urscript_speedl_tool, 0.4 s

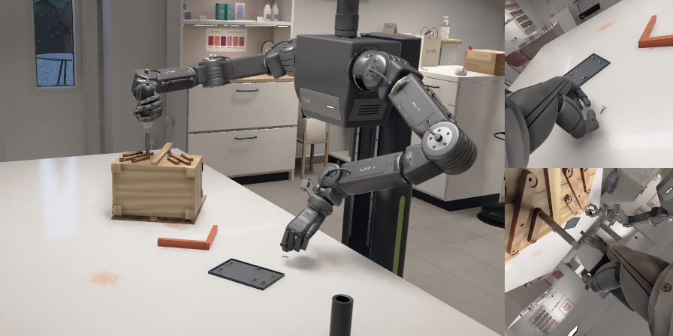R -295 333 1745, -41 18 -90, 91 19 -37, 0, tips 14 41 101, 19 46 104, 5 27 97, -11 39 103, -24 40 91. L 118 600 1477, -17 97 15, 64 0 77, 3, tips 15 -28 90, 15 -51 92, 5 -36 62, -8 -33 56, -18 -33 50. Base. Camera 622, 1 26 97, 100 -4 0

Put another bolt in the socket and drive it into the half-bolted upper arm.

speedl(in_tool([0.000, 0.000, 0.000, 0.00, 0.00, 0.00]), a=5) # right
rq_move(255) # right
set_thumb([0.000, 0.000, 0.000]) # right
set_index([0.001, 0.004, 0.004]) # right
set_middle([0.000, 0.000, 0.000]) # right
set_ring([0.000, 0.000, 0.000]) # right
set_little([0.000, 0.000, 0.000]) # right
speedl(in_tool([0.011, 0.001, 0.014, 0.00, 0.00, 0.00]), a=5) # left
rq_move(246) # left
set_thumb([0.000, 0.000, 0.000]) # left
set_index([0.000, 0.000, 0.000]) # left
set_middle([0.000, 0.000, 0.000]) # left
set_ring([0.000, 0.000, 0.000]) # left
set_little([0.000, 0.000, 0.000]) # left
set_base([0.000, 0.000, 0.000])
